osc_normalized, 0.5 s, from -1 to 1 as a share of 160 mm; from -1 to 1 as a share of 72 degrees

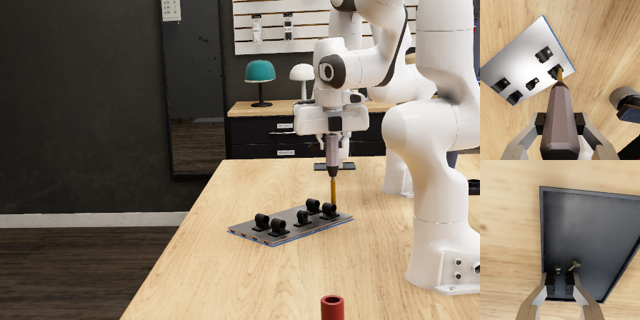R 257 -664 17, 0 1 -100, 11 -99 -1, 12. L 283 -64 213, 0 -1 -100, -97 -24 0, 33. Camera 285 1829 600, 13 -97 -22, -99 -12 -5

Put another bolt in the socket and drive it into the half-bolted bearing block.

[0.013, 0.003, -0.007, 0.000, 0.000, 0.000, 0.71, 0.001, 0.000, -0.015, 0.000, 0.000, 0.000, 0.43]
